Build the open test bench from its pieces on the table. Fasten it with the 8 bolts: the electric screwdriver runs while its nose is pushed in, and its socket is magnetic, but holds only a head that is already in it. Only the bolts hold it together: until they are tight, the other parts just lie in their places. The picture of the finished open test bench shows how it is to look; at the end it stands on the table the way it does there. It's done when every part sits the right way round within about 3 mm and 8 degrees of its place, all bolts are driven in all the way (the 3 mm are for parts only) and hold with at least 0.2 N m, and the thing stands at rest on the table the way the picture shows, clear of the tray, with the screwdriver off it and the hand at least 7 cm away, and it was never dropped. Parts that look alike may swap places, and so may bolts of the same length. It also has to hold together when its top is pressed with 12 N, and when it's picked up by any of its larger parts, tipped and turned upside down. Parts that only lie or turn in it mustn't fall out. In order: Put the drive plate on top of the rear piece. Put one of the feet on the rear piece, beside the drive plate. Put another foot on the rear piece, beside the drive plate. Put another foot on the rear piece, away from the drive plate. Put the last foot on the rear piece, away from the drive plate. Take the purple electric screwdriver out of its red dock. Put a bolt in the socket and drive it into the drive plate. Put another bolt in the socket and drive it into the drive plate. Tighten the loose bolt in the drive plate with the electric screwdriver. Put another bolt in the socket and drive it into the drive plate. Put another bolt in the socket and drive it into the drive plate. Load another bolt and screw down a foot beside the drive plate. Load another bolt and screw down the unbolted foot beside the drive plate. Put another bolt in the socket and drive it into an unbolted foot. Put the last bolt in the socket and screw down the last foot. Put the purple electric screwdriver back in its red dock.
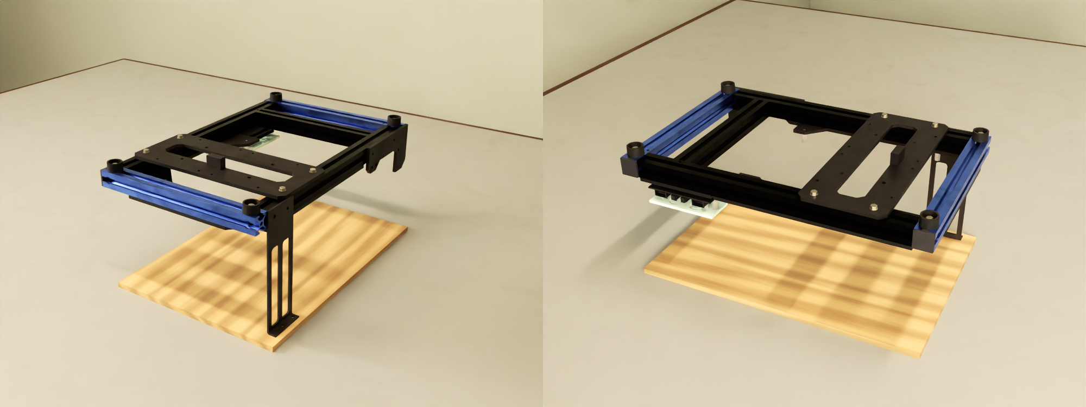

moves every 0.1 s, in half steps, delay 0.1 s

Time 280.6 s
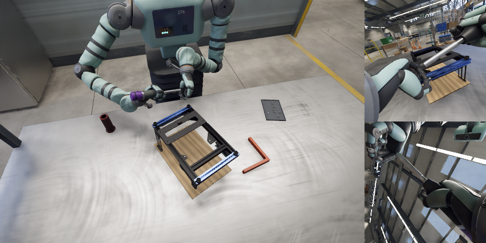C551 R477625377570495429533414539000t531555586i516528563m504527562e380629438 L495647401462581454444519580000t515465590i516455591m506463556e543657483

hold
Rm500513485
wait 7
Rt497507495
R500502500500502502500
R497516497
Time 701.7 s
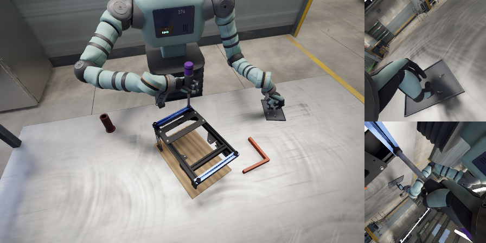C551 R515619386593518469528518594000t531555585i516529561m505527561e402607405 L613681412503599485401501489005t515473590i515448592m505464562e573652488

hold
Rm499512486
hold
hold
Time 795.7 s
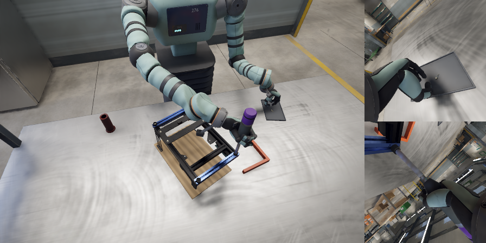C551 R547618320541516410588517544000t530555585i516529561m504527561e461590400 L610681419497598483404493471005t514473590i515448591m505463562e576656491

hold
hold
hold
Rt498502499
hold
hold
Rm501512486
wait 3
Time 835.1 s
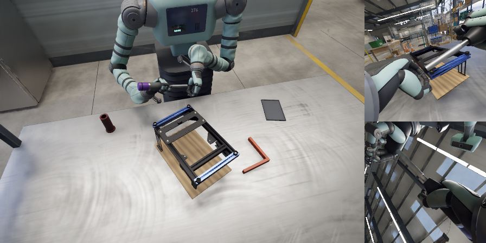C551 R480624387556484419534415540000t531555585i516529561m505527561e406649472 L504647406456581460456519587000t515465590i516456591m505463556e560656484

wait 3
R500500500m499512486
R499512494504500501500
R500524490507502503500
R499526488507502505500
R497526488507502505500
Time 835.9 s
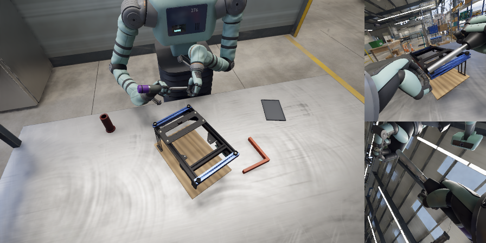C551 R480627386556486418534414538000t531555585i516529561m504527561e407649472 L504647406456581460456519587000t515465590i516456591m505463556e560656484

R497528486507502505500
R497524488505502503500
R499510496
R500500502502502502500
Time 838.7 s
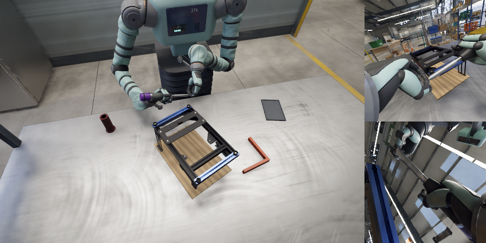C551 R481635383554491417537413533000t531555585i516529561m505527561e409650471 L504647406456581460456519587000t515465590i516456591m505463556e560656484

hold
Ri501509485
R503494503496498499500t498502500
R503490503487496497500
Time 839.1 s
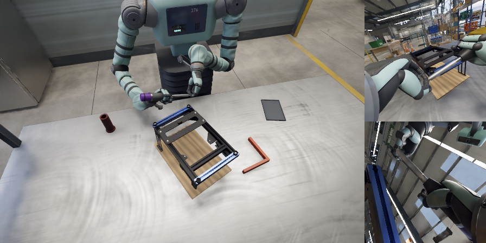C551 R481635383555491417536413534000t531555584i516529561m505527561e409650471 L504647407456581460456519587000t515465590i516456591m505463556e560656484

R503488505480494494500
R503490505480494492500
R502494502496498499500t498503499
R502502500516504509500
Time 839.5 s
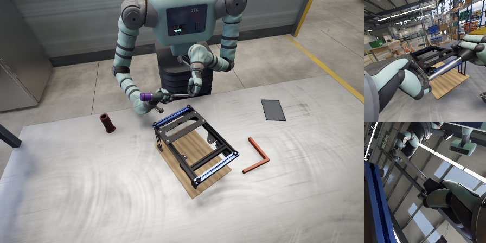C551 R482634383557478421531417546000t531554586i516529561m504527561e411650467 L504647406456581460456519587000t515465590i516456591m505463556e560656484

R500506500527510512500
R498506500529512512500t498503498i502509485
R498506500527510510500
R498504502523508509500
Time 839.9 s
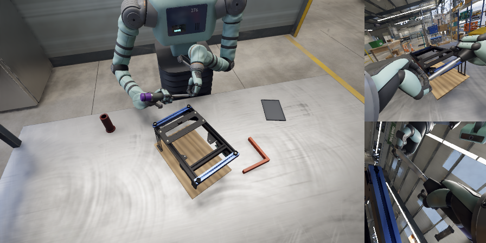C551 R481636383553498415540412527000t531555586i516529561m504528561e409650472 L504647407456581460456519587000t515465590i516455591m505463556e560656484

R500500502514504507500
R503496503500500502500m501512486
R503492503489496496500
R503490503482494494500
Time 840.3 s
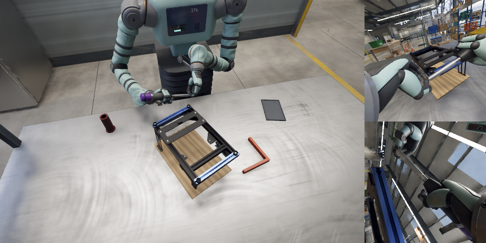C551 R481637383552504414542412521000t530555585i516529561m505527561e407649474 L504647406456581460456519587000t515465590i516455591m505463556e560656484

R505488505478492493500m500512486
R505488505477492491500
R503488505478492493500
R503488503478494493500
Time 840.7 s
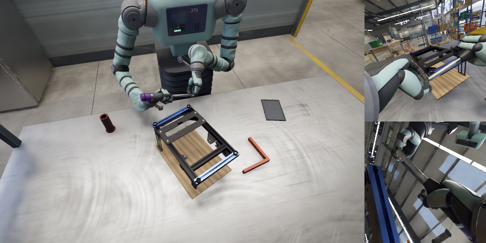C551 R481635383556486418534414538000t530555585i516529561m505527561e410650470 L504647406456581460456519587000t515465590i516455591m505463556e560656484

R500490502489496496500
R498494498505500503500
R493498497516506507500m499512486
R489500498520508508500
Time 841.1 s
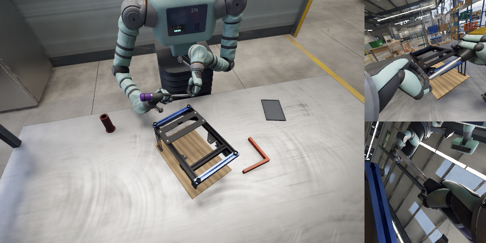C551 R481634383557482420533415542000t530555585i516529561m505528561e410650468 L504647406456581460456519587000t515466590i516455591m505463556e560656484

R489498498516504507500 Lt500498499
R491494498 Li501503498
R494488501
R495480507 Li500502499
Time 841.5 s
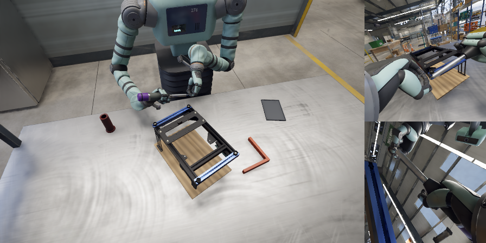C551 R479634382555491417536413534000t530555585i516529561m504528561e408649470 L504647407456581460456519587000t515465589i516456591m505463556e560656484

R502496502
Ri503509486
hold
hold
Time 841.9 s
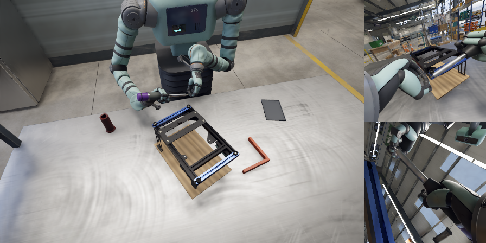C551 R478634382555491417536413534000t531555585i517529561m504528561e407649471 L504647406456581460456519587000t515465590i516456591m505463556e560656484

R501496504
hold
R502488508m500512486
R504466518
R503454524500500502500i502509485
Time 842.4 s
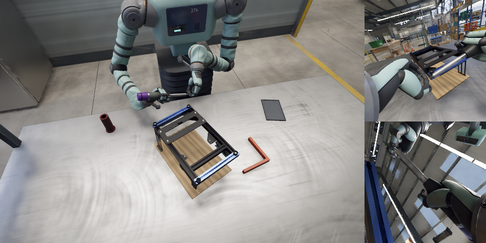C551 R478633383555491417537413534000t531555585i517529561m504527561e407649471 L504647406456581460456519587000t515465590i516456591m505463556e560656484

R503464522
R503478514500500502500
R501488506
Rt498503498
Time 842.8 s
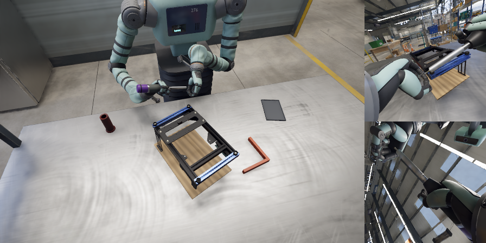C551 R479626387555492417537413533000t531555585i517529561m505527561e405648474 L504647407456581460456519587000t515465590i516456591m505463556e560656484

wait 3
Rt498503499
hold
hold
Ri501509486
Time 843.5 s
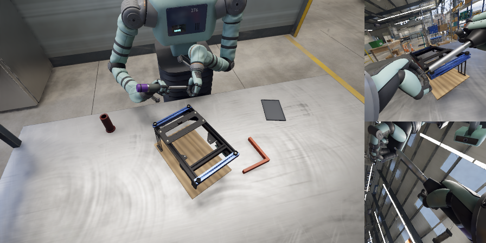C551 R479626387555491417537413533000t531555585i517529561m505527561e405648474 L504647407456581460456519587000t515465590i516456591m505463556e560656484

hold
hold
hold
hold
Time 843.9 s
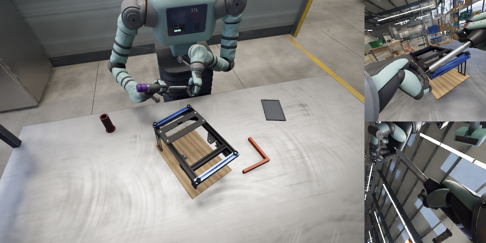C551 R479626387555491417537413533000t531555586i516529561m505528561e405648473 L504647406456581460456519587000t515465590i516456591m505463556e560656484

hold
hold
hold
hold
Ri502509485
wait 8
Rt497503498
hold
hold
hold
hold
hold
Rt498503499
hold
hold
hold
Ri503509486
hold
hold
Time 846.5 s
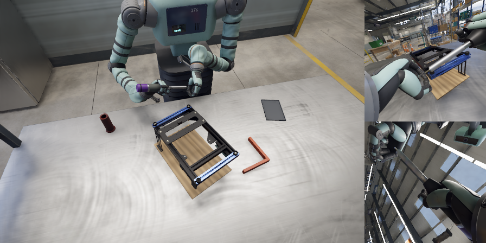C551 R479626387555491417537413533000t530555586i517529561m505528561e405648473 L504647406456581460456519587000t515465590i516456591m505463556e560656484

Rt498503498
Rt498502499
Rt499501500
hold
Ri502509485
Rt498501499
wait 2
Rt497502499
hold
Ri501509486
Rt498502499
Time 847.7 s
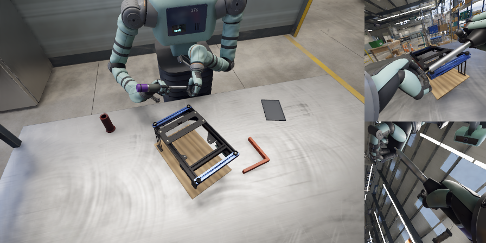C551 R479626387555491417537413533000t531554586i517529561m505527561e405648473 L504647406456581460456519587000t515465590i516456591m505463556e560656484

hold
hold
hold
Rt498502499
hold
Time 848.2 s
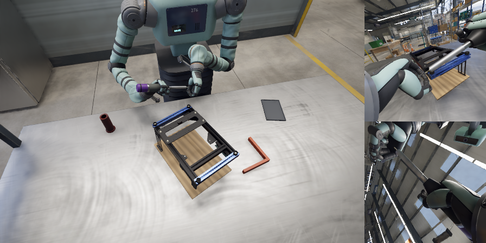C551 R479626387555491417537413533000t530554586i516529561m505528561e405648473 L504647406456581460456519587000t515465590i516456591m505463556e560656484

Rt497503499
R500494502 L507494503
R496490499500500502500 L517486504
R495478495498500509500t497503499 L533478501502502498500t500499500e516498490
R501464487494500518500 L552470494505502493500t500501500i500499500m500500502e536492467
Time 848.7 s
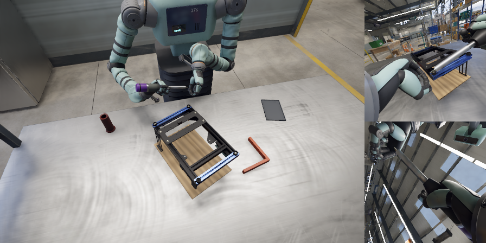C551 R478625386555492417538414534000t530554586i516529561m505528561e404648473 L506645407456581460456519588000t515465590i516456591m505463556e561657484

R514450479490500529500i502509486 L565464481508504488500t499506501i499495501e549482446
R528438471486500538500 L571462470511506485500t500507501i499493501m500500506e554470429
R537436465483500545500t497504498 L574460463515506482500e560460419
R542438458482500547500 L575460461514506480500t500506500i499494500m500500503e551458425
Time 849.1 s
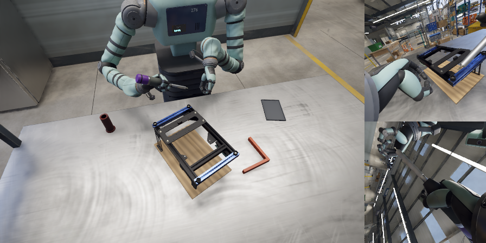C551 R482614380556497417557428541000t529554586i516529561m505528561e397641461 L521638402463587468461517590001t515470590i515451592m505464560e571653474

R544440451482500547500 L573458459514508480500t500504500
R546444449484500547500t497504497 L571458461514508480500t499506500i499494500
R545450443484500547500i503509486 L572460463514508480500t500504500i500497500e514464452
R545458437484500547500 L571462461514506480500t499507501i499494499
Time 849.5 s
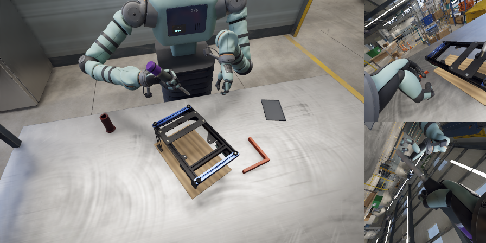C551 R491602368556505417576458549000t529554586i516529561m505528561e391619436 L537630393475595479469512594010t514476590i514444592m505464562e577645460

R546464432482500549500t498503498 L573460461514506480500t500504500i500496499
R545470428484500549500t499501500 L575460461514508480500t499507500i499493500
R543474427486500546500 L572462463512508481500t500504499i500496500
R542478429485500544500t499501500 L564464467510506481500t498507500i499493500e537448463
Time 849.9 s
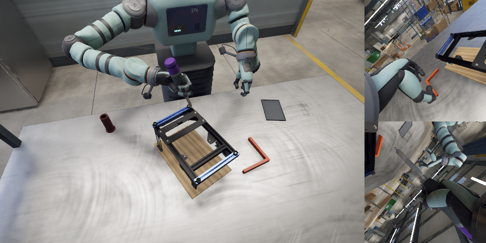C551 R501596354553511416585488552000t530554585i517529561m505528561e397588415 L552623384487599490475506597018t514482591i514439591m505464562e581635449

R536482441486502540500i502509485 L554468474509504486500t499504500i499496500e549446473
R524486460492502528500 L539478483506504490500t499504500i499496500e550452485
R514488479496500517500 L523486493503502493500
Lt500502500e514486497
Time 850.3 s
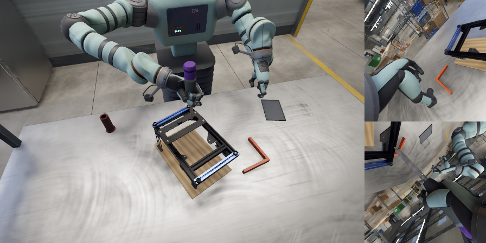C551 R509593340549516414584517551000t530554586i517529561m505528561e410566407 L565617378498600498480501598028t513488590i513433591m505464562e591624443

L498494502500500500500
R498498502502502502500
hold
hold
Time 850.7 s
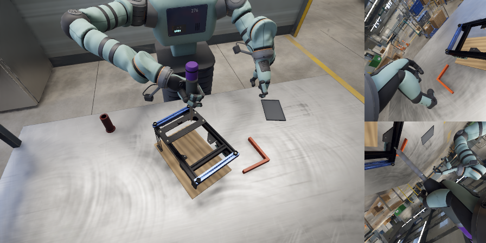C551 R509592339548517414584519551000t530554586i517529561m505528561e413564407 L565617377499600499480501598029t513490591i513432591m505464562e593622443

hold
hold
R498506502 L499506504e527490502
R498524500 L500524502e564478502
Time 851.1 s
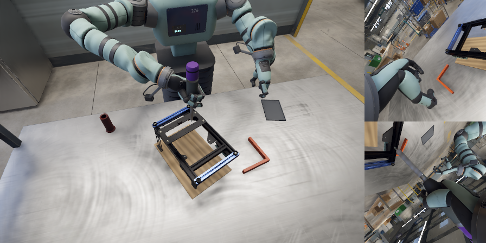C551 R509593339548517414584519551000t530554586i517529561m505528561e413564406 L565617377499600499480501598029t513490591i513432591m505464562e593622443

R500540500502500502500 L502540502e582472498
R502544500 L502546502e579470495
R502538502 L502540502e569464495
R499524506 L499524504e554454496
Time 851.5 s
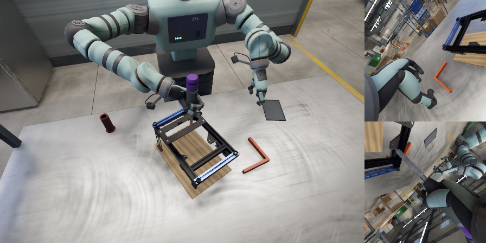C551 R509603338548518414584519551000t530554586i517529561m505528561e412571405 L566627377499600499480501598029t513490591i513432591m505464562e609617443

Le539442500
R498490509498500498500 L498492509e521452503
hold
L499496504
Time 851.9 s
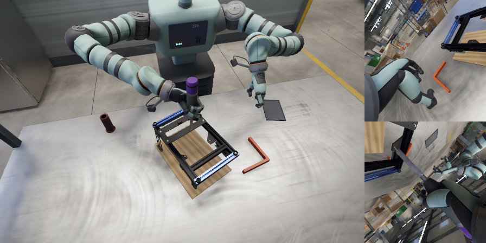C551 R509605339548517414584519551000t530554586i517529561m505528561e411575404 L565629377499600498480502598029t513490591i513432591m505464562e618606443

hold
hold
Ri501509485 L500498502
hold
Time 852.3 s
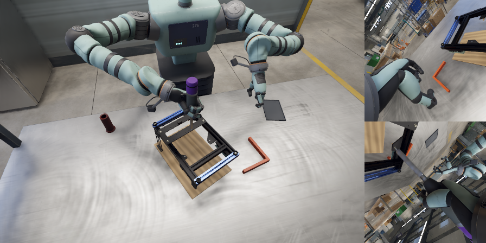C551 R509605339548517414584519551000t530554586i517529561m505528561e411575404 L565629377499600499480501598029t513490591i513432591m505464562e618606443

R499496504
hold
Ri502509485
hold
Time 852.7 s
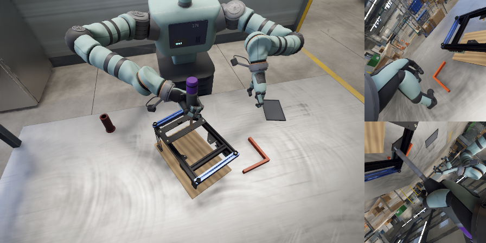C551 R509605339548517414584519551000t530554586i516529561m504528561e411575404 L565629377499600499480501598029t513490591i513432591m505464562e618606443

Rt498502499m501512486
hold
R499496496
R500496484502504502500t499501499m500512486
R500496465502508502500
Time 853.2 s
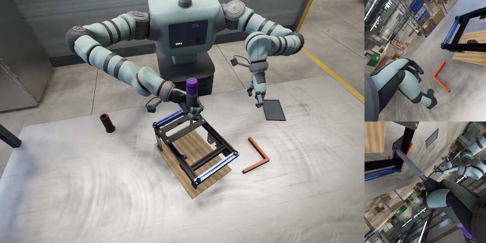C551 R509605338548517414584519550000t530554586i516529561m505528561e411575404 L565629378499600499480501598029t513490591i513432591m505464562e618606443

R500496447500514500500
R499500433500518500500
R499502422500518500500
R501502420500520500500
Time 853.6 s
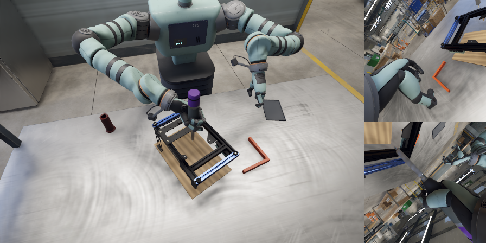C551 R508605324539517409589519541000t530553586i516529561m505528561e417576401 L565629377499600499480501598029t513490591i513432591m505464562e618606443

R501504420500522500500
R501508422500520498500m499512486
R501514424500520498500
R500520434500518500500
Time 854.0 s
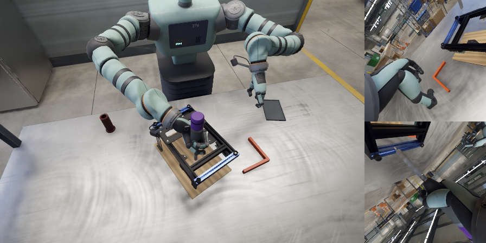C551 R508608306525517405594518528000t530553586i516529561m505528561e429580396 L566629377499600499480501598029t513490591i513432591m505464562e618606443

R499522451500514500500
R500518473500508500500
R498514490
R498506500500502500500
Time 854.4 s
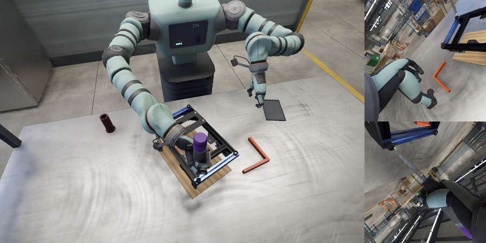C551 R508613296518517403596518521000t530553586i516529561m504528561e440587393 L566629377499600499480501598029t513490591i513432591m505464562e618606443

hold
Rm500512486
hold
hold
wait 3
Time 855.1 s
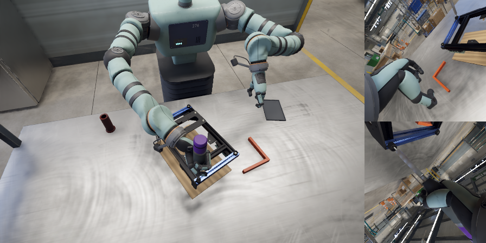C551 R508614295517516403596518520000t530553586i516529561m504528561e441589393 L566629377499600499480501598029t513490591i513432591m505464562e618606443

hold
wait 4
Ri502509486
Rm501512486
hold
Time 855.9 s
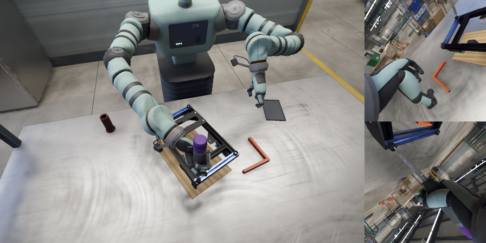C551 R508614295517516403596518520000t530553586i516529561m504528561e441589393 L566629377499600499480501598029t513490591i513432591m505464562e618606443

hold
Rm500512486
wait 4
Rm499512486
hold
hold
hold
